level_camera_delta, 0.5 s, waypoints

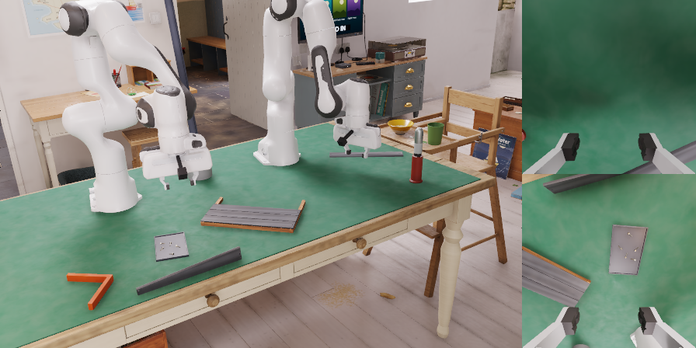R -273 598 1410, 0 100 0, -95 0 -30, 64. L 333 709 1888, -2 100 -6, -70 3 71, 64. Camera 797, -2 38 92, 100 5 0

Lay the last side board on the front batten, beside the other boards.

R500500500 L576513625503562496500
